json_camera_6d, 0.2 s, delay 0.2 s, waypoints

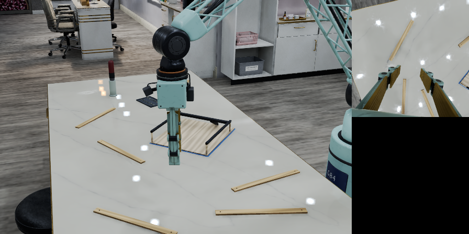R -2 106 1267, 3 92 38, 6 -38 92, 74. Base. Camera 786, -1 -93 -38
{"arm": {"position": [-0.002, 0.106, 1.267], "rotation": [-0.998, 0.009, 0.067, 0.059, -0.383, 0.922], "gripper": 0.074}, "base": [0.000, 0.000, 0.000]}

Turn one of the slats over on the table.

{"arm": {"position": [-0.067, 0.173, 1.258], "rotation": [-0.971, -0.077, 0.227, 0.239, -0.367, 0.899], "gripper": 0.046}, "base": [0.000, 0.000, 0.000]}
